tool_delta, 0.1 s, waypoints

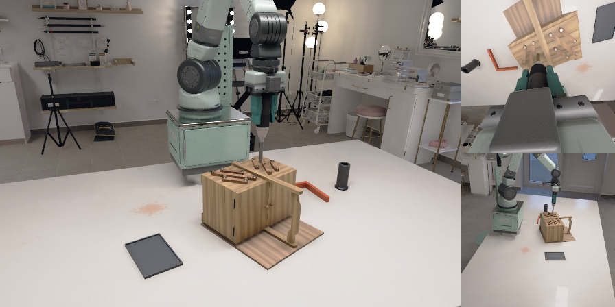R 90 236 894, 0 100 0, -87 0 -49, 35. Camera 549, 1 35 94, 100 -2 0

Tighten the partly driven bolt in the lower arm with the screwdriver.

R500501500500500498466
